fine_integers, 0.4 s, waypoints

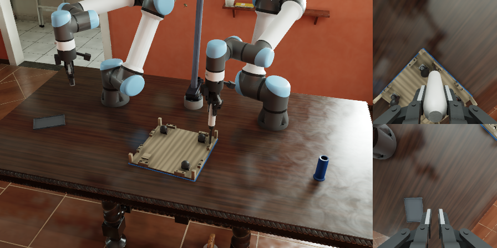R 371 -466 276, 1 0 -100, 87 50 1, 11. L 346 163 209, 0 -1 -100, 79 62 -1, 30. Camera 1724 401 1075, -80 -20 -56, -25 97 1
37137,-46637,27605,15671,27136,33,1129,34570,16332,20868,13718,28233,-212,2969

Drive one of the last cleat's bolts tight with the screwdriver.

37150,-46641,27606,15672,27137,33,1129,34585,16487,20915,13738,28310,-80,2073
